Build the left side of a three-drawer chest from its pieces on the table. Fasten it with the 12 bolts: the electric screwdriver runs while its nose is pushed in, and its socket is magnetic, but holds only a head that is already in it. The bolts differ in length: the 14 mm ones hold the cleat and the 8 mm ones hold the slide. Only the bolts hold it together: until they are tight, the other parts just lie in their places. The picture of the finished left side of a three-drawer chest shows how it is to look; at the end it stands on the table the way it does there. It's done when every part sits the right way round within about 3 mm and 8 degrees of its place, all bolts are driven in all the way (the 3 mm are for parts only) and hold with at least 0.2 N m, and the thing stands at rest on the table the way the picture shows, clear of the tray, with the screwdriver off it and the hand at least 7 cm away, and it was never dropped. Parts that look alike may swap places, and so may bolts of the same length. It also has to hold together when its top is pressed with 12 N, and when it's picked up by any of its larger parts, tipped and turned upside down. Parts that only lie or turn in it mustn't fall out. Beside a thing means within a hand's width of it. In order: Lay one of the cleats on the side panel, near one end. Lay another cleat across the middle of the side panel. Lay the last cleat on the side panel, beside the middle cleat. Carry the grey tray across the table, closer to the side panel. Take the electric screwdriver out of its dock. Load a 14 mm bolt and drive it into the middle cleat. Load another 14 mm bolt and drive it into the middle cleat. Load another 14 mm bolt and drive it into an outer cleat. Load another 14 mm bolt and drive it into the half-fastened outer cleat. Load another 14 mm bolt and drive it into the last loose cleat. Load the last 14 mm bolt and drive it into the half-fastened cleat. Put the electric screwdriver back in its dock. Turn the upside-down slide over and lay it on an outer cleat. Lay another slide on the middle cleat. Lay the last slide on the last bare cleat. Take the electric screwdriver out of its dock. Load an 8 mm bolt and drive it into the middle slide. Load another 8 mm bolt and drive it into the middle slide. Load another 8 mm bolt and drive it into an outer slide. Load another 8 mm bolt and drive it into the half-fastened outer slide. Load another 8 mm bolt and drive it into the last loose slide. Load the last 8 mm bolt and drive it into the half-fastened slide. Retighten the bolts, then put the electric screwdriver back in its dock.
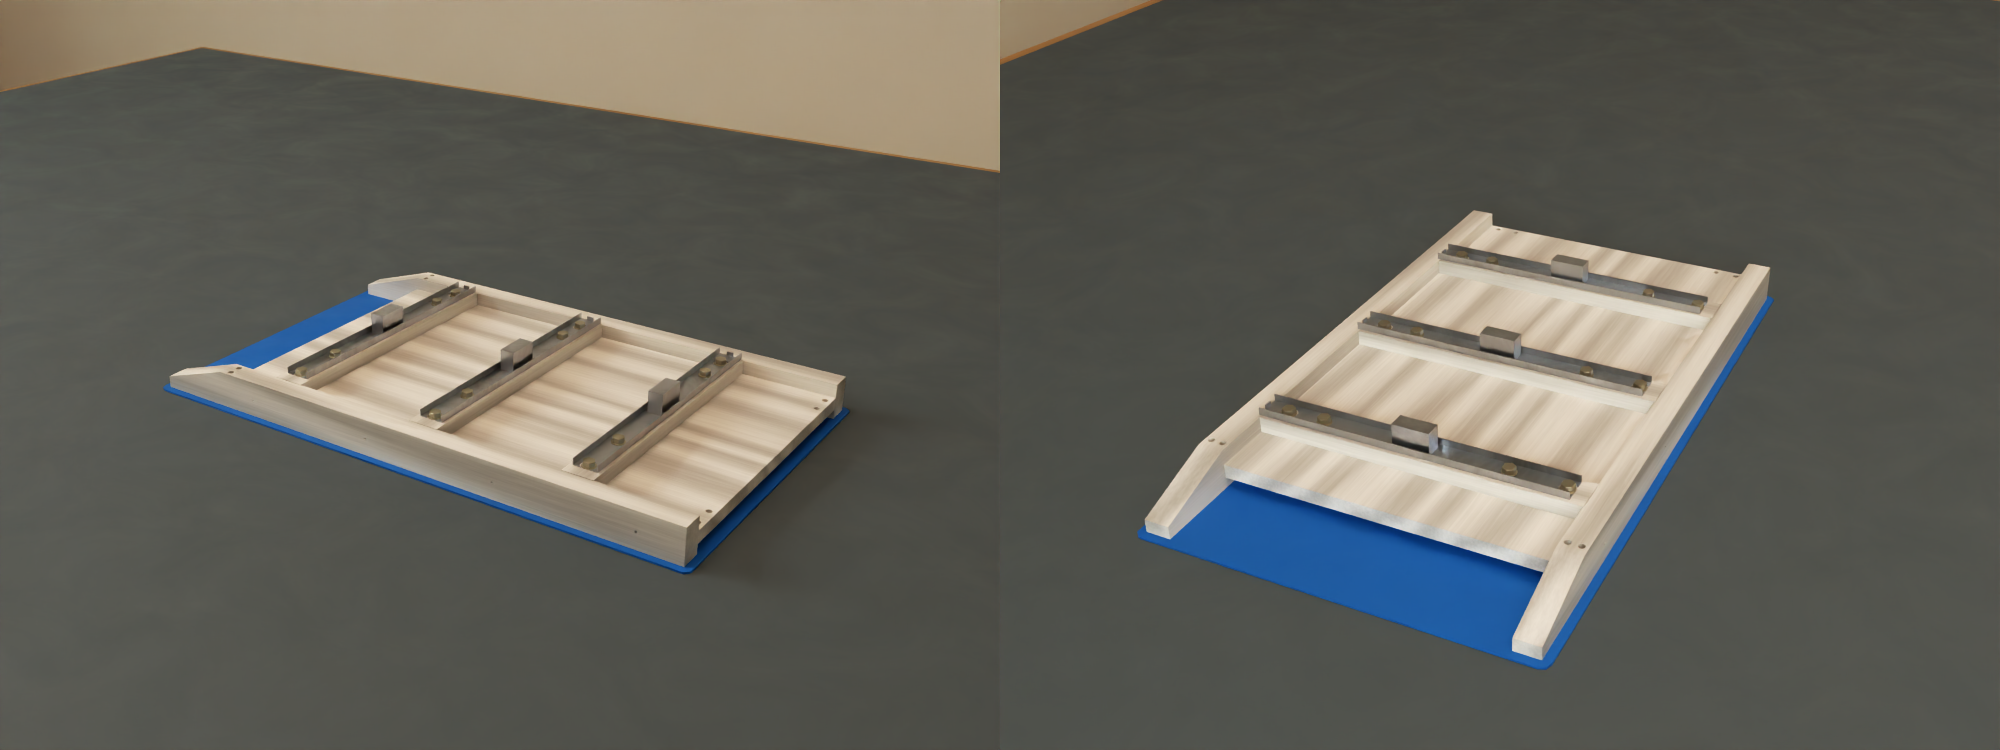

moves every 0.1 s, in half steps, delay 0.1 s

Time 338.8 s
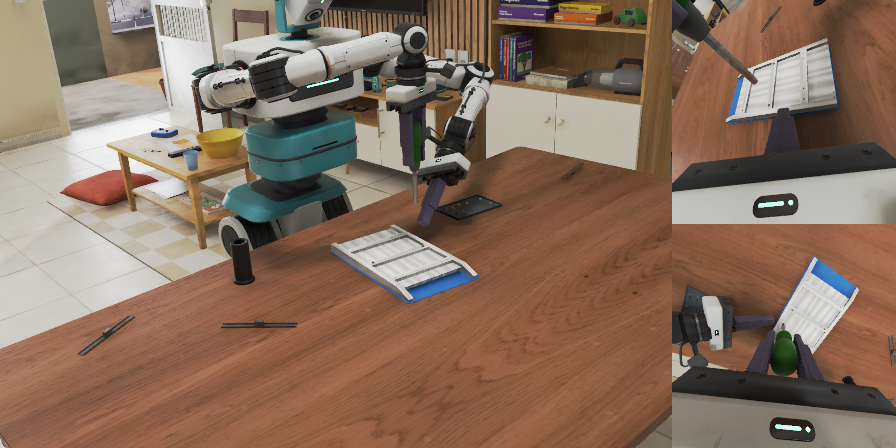C524 R537632634498600499441498419034e465577608 L541674643461564433442539571004e590618756

R486458535 L552500550498530449500e505460528
R489474522 L550500552501530449500
R494484513 L549498551504530451504
L550498549505534453500
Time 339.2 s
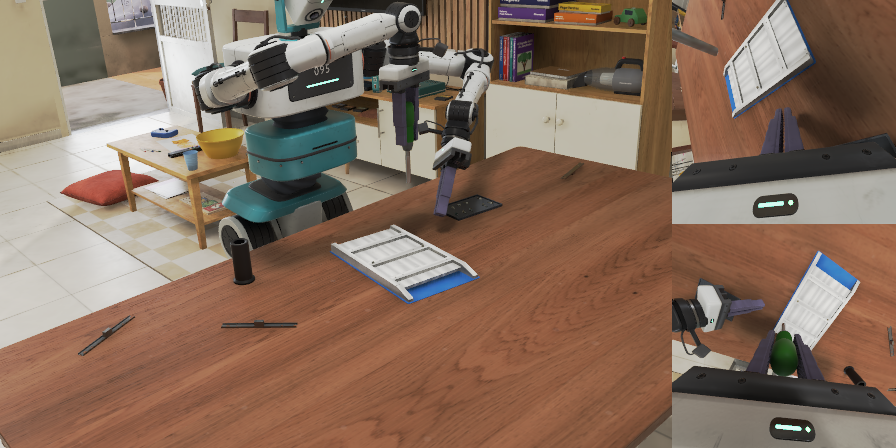C524 R534624640498600499442498419034e466572610 L551674653473575439473555579004e591610763

L553498549507536454500
L553498549509536455500
L553498549511536455503
L552500550513538456500
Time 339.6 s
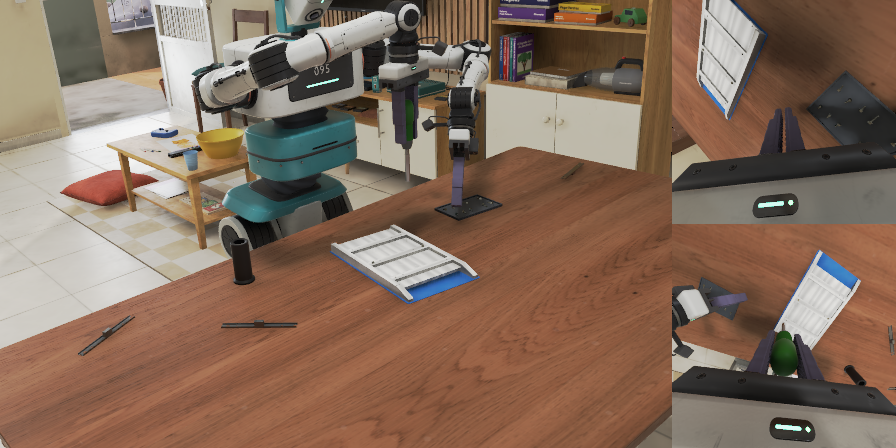C524 R534623641498600499442498419034e466571610 L564673665489585449520552583008e591605769

L552500553516538459500
L552500553518540460500
L552500553519540461500e497482516
L550500552519540464500
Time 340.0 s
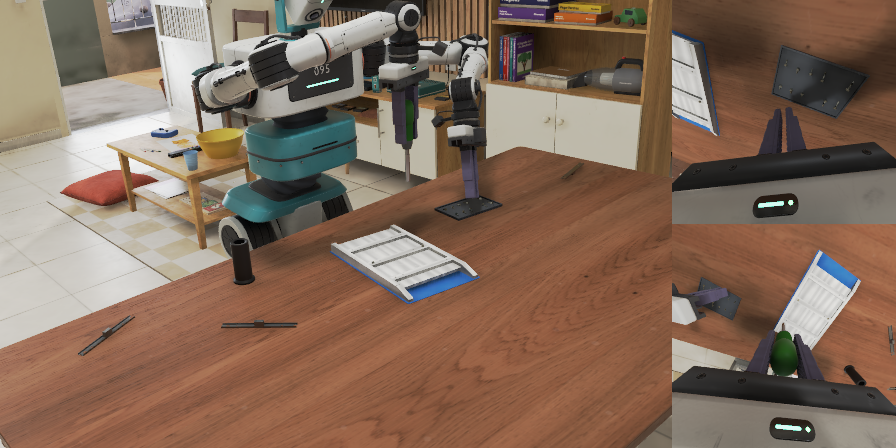C524 R534624641498600499442498419034e466571610 L574673675502591459554533577008e590601773

L546500548521538468505
L538510539519530474500
L528518526514522483500
L515522513508512491500
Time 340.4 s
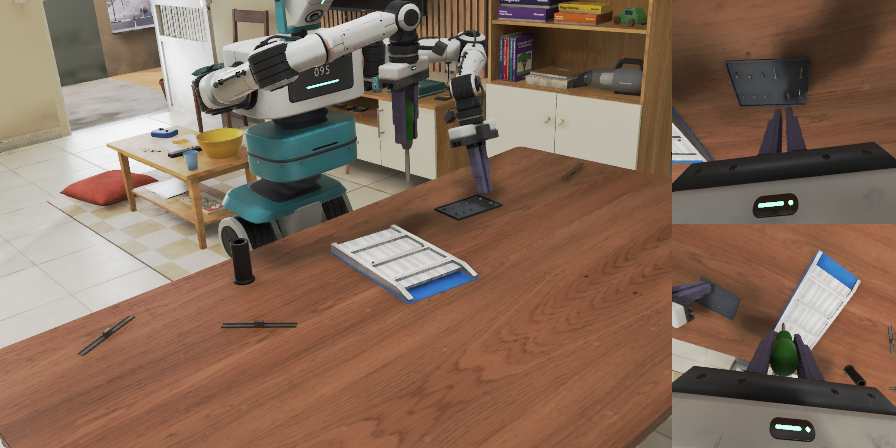C524 R534623641498600499442498419034e466572610 L585675686515595471580505560008e589599776

L505520504503504497505
L499512502501500498497
hold
hold
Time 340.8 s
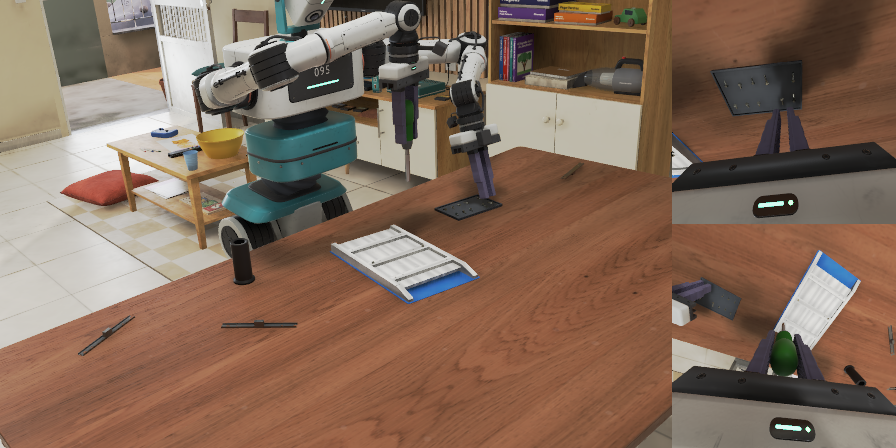C524 R534624641498600499442498419034e466572610 L586678687517595473582501557013e589600776

hold
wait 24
L500506500
L498512499
L500516497
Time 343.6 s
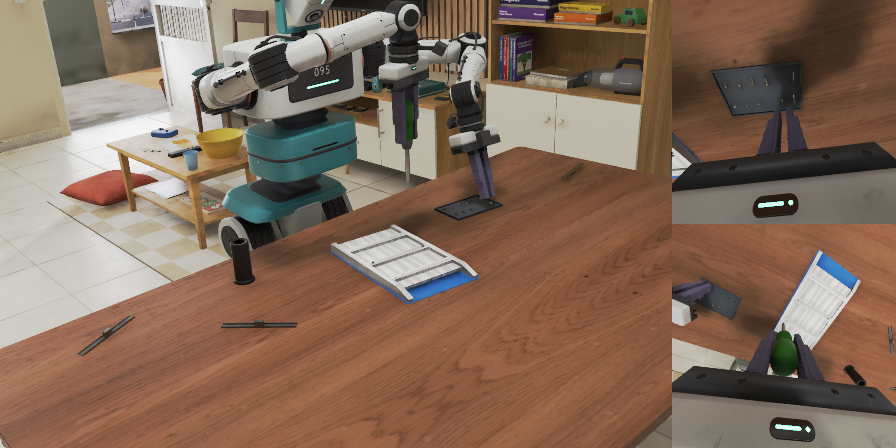C524 R534624641498600499442498419034e466572610 L586678687517595473582501557010e589600776

L501518496
L501516498
L500512500
L500508500
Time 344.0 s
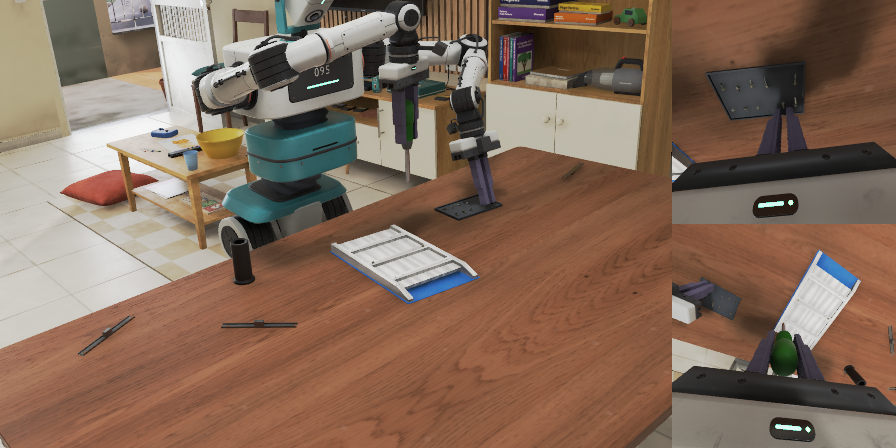C524 R534624641498600499442498419034e466572610 L586682687517595473582501557010e589602775

L499506502
L499504502
hold
hold
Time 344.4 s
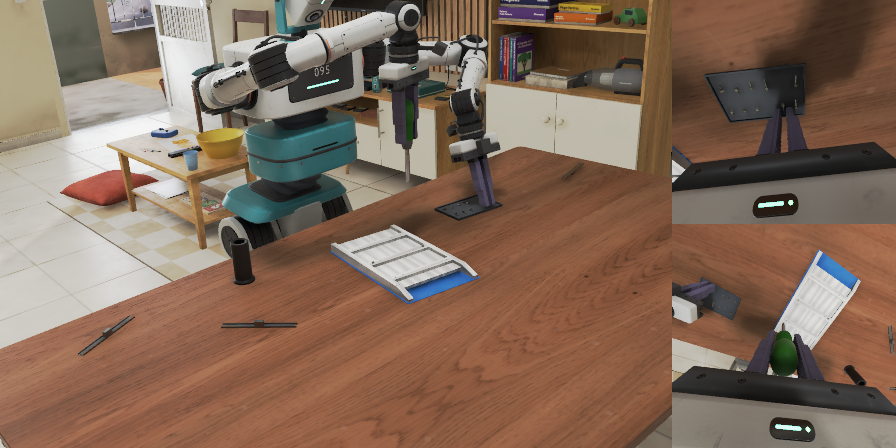C524 R534624641498600499442498419034e466572610 L586683687517595473582501557010e589602775

L500500500499500502497
L500500500499500502504
hold
hold
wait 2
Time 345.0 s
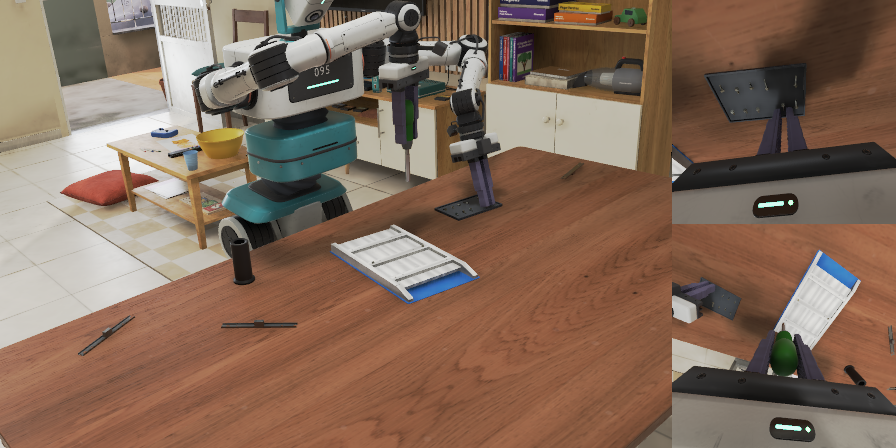C524 R534624641498600499442498419034e466572610 L586683687516595473582502557010e589602775

hold
hold
hold
L497500503
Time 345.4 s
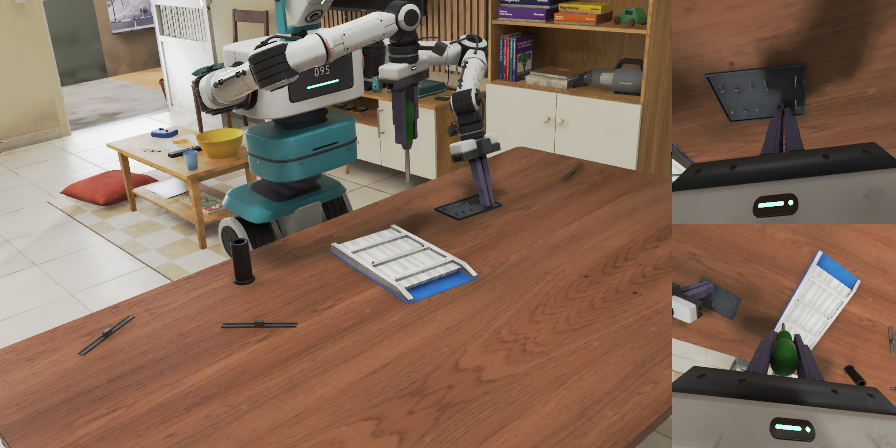C524 R534624641498600499442498419034e466572610 L586683687516595473582502557004e589602775

L496500505
L495502509
L495502509
L496500505504500501500
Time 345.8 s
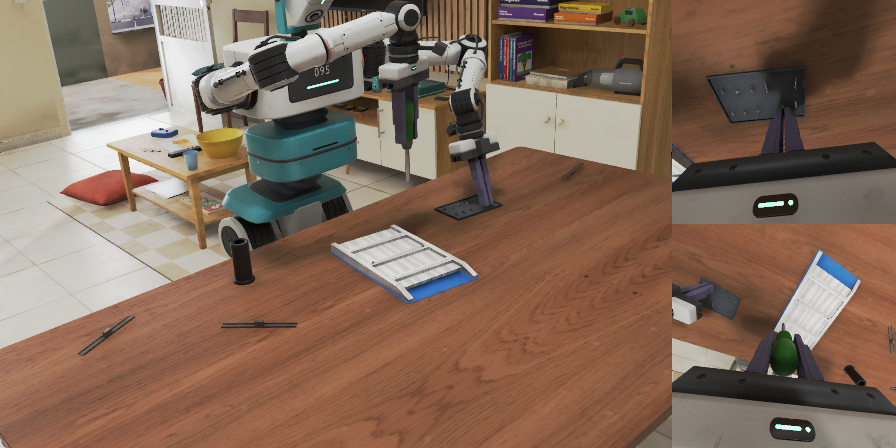C524 R534624641498600499442498419034e466572610 L586684688516595473582502557004e589602776

L499500502507500504500
L500502500511500509500
L499502502515500513500
L500502500518500512500
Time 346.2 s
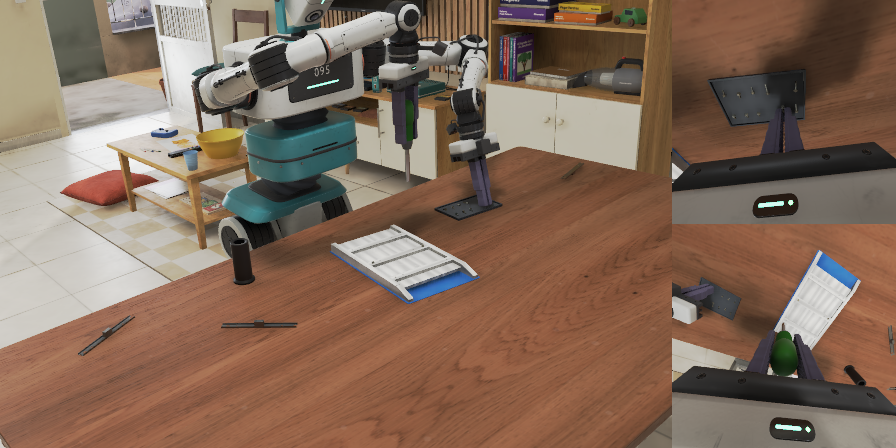C524 R534624641498600499442498419034e466572610 L585684688513597478582502557004e590602774

L500502500520500514500
L500502500518500512500
L500500500515500510500
L498500499512500507500
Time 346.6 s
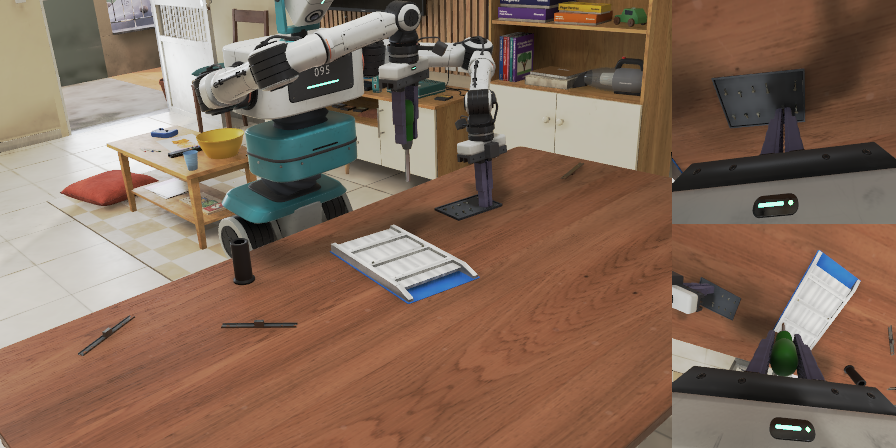C524 R534624641498600499442498419034e466572610 L585684688504599490582502558004e592602766

L499500502509500505500
hold
L500502503
hold
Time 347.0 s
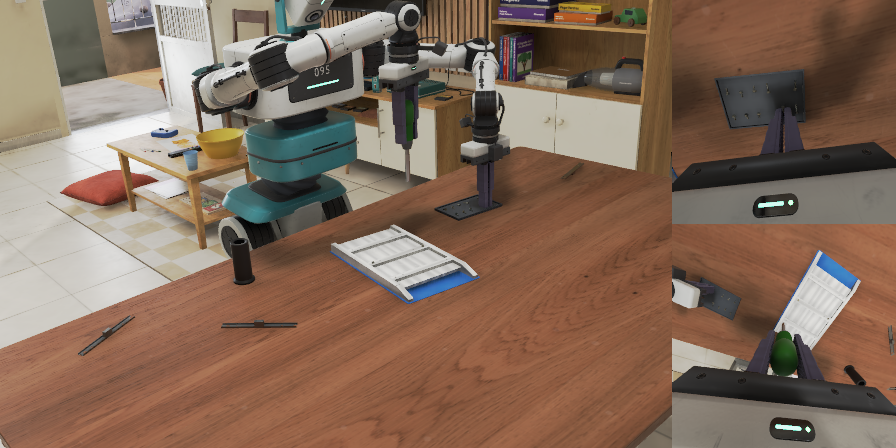C524 R534624641498600499442498419034e466572610 L585684689499600498582502558004e593602762

L500504500
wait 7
L500502500500500500497
hold
hold
L500502500500500500508
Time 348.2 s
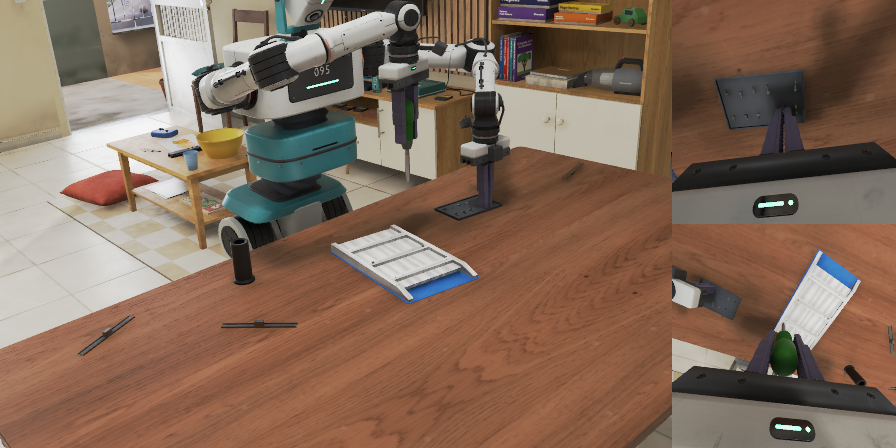C524 R534624641498600499442498419034e466572610 L585685689499600498582502558004e593603762

hold
L502502501500500500497
hold
hold
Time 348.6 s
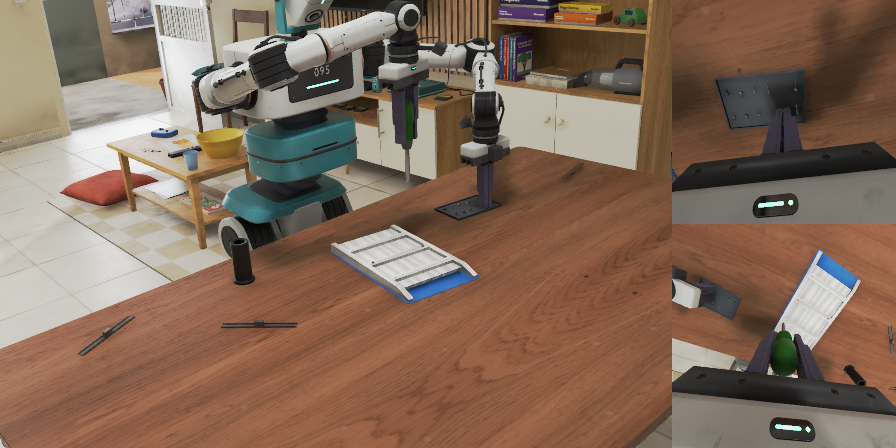C524 R534624641498600499442498419034e466572610 L585685688499600498582502558002e593603761

L502502501500500500508
hold
hold
hold
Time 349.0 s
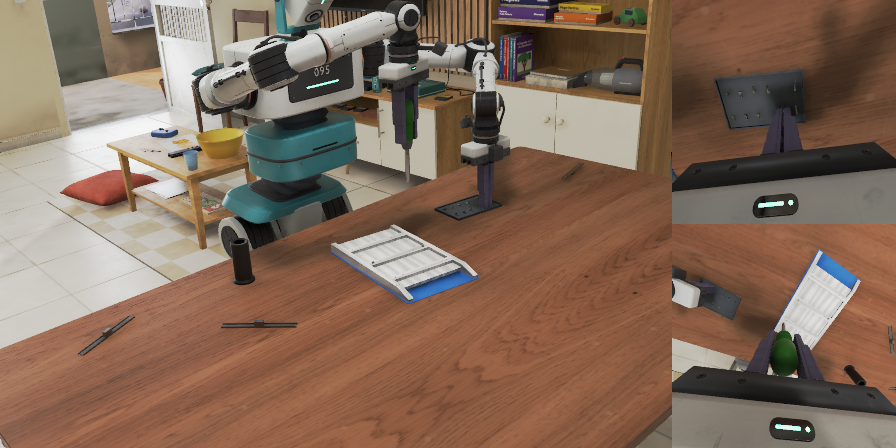C524 R534624641498600499442498419034e466572610 L585685689499600498582502558002e593603762

hold
hold
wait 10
R502498501 L499498502500500500490
R506498505 L499490502
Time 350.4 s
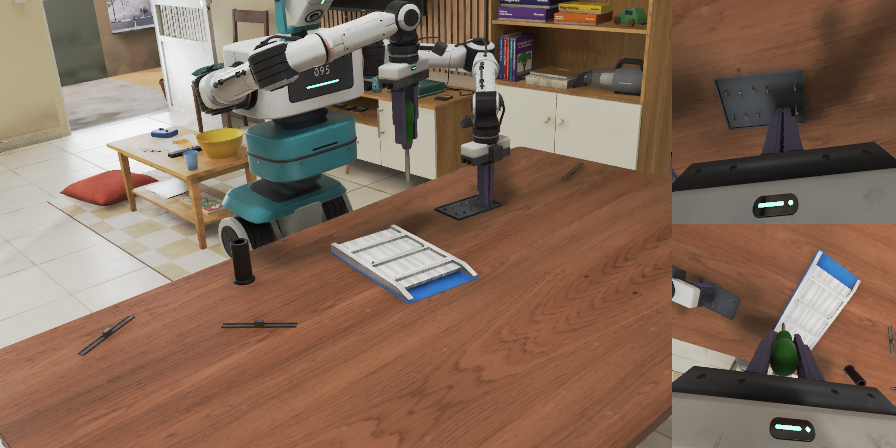C524 R534624641498600499442498419034e466572610 L585685689499600498582502558002e593603762

R514500511 L500472500
R525500523 L500450497497496500500
R534506531 L492440494492488506500e499476517
R539516535 L480454483484472516500
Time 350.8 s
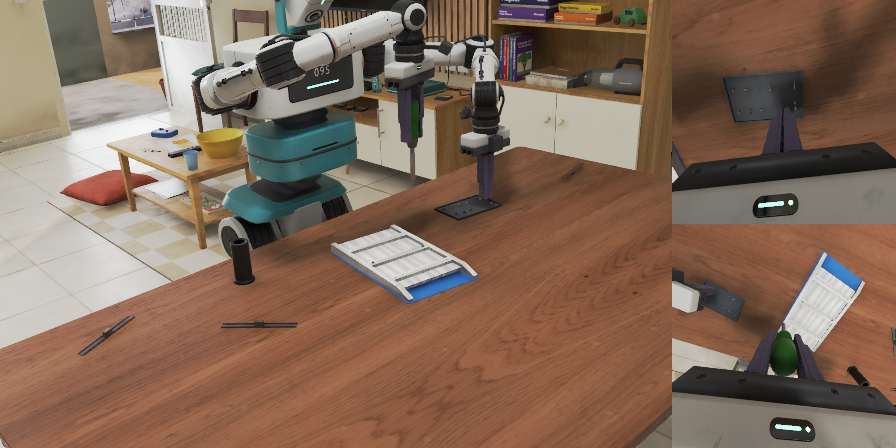C524 R538624644498600499442498419034e469572613 L585677688499600496580503560002e592601763

R536526532 L471472476477458525500
R528534523 L466484472475454531500
R515538513 L466488472478452533500
R506528505 L466492472479454535500
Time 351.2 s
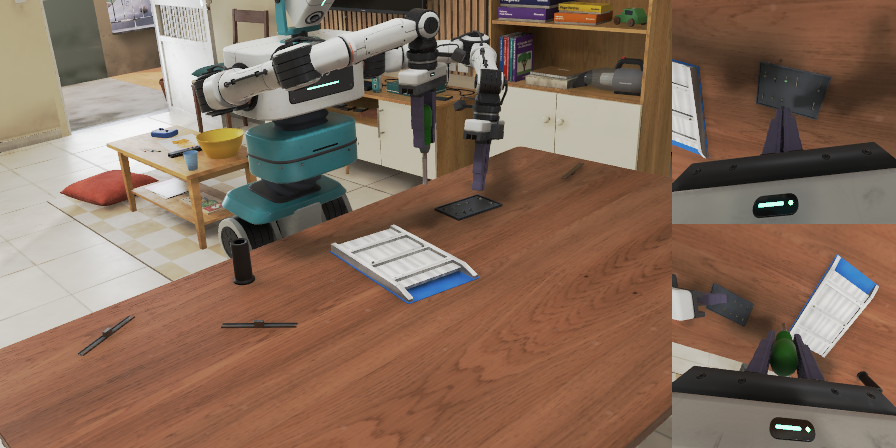C524 R545629650498600499442498419034e477574618 L579671684486597480560524576002e591599771

R500516503 L469490472479456537500
R499506502 L469488475481456542500
L471488476484458544500
L471490476486460545500
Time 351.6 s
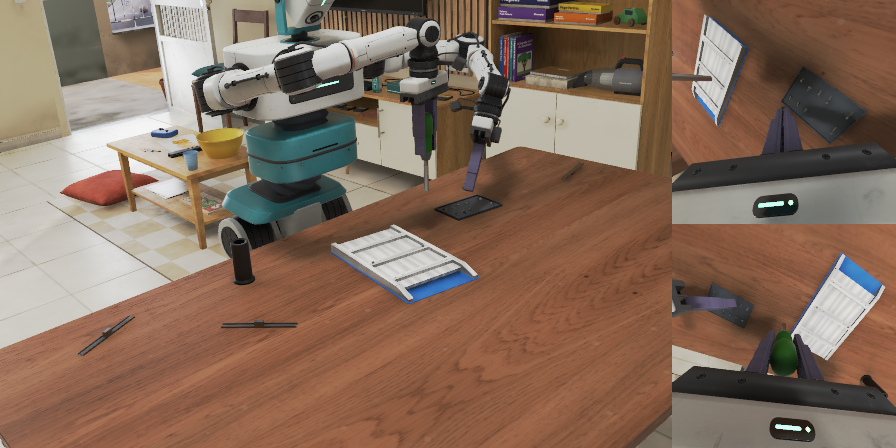C524 R545634651498600499442498419034e477577618 L571669678468584456514550585002e588601779

L471488476487462547500
L469488477490464549500
L468486476492468550500
L469486475492472553500
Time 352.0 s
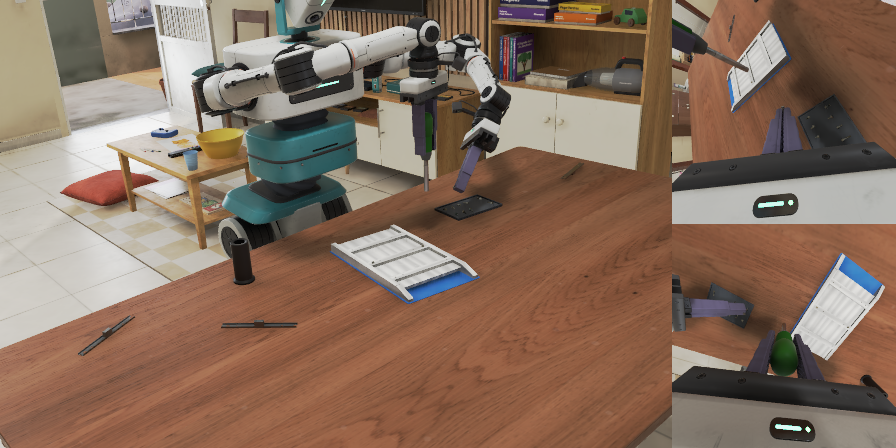C524 R545634651498600499442498419034e477577618 L565666672455565439471554579002e586602783

L471486476494474555500e500510497
L471486476495476556500
L471486479497478554500
L477486481497484547500
